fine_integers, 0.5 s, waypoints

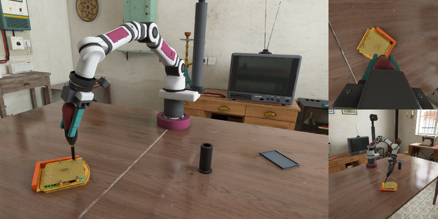R 556 -140 160, 7 -38 -92, -29 -89 34, 33. Camera 1018 343 416, -89 -34 -30, -37 93 2
55631,-13982,15998,27384,-3862,1807,3344

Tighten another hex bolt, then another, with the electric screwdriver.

54378,-16923,18253,29086,-4653,3818,0
